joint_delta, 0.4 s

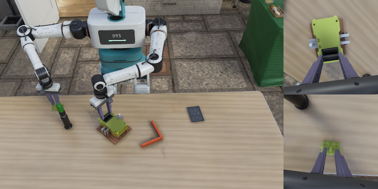R joints 68 89 -88 120 -101 73 37, 327 -417 41, 0 0 -100, -9 -100 0, 26. L joints 88 -3 -92 67 -91 88 -61, 475 -72 115, 0 0 -100, 74 -67 0, 48. Torso joints 335. Base. Camera 1278 155 1173, -67 -2 -75, 1 100 -3

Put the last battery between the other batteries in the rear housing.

R500500500500501500499500 L495501495503494493501496 B500500500
